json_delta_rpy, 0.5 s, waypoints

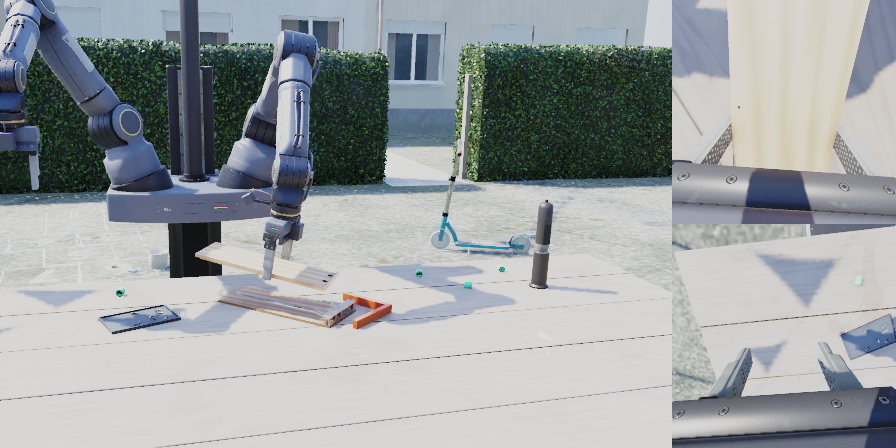R 403 -391 282, 0 1 -100, 0 100 1, 70. L 493 157 94, -9 -13 -99, -87 50 1, 103. Base. Camera 1903 -68 538, -94 24 -23, 24 97 2

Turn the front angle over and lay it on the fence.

{"right": {"position": {"x": -0.6, "y": -1.9, "z": -1.0}, "rotation": {"roll": 0.0, "pitch": -0.1, "yaw": 0.0}}, "left": {"position": {"x": 22.9, "y": 29.5, "z": -32.9}, "rotation": {"roll": 7.2, "pitch": -4.7, "yaw": -14.1}, "grip": 0.82}, "base": {"forward": 0.0, "left": -0.1, "turn_left": 0.0}}
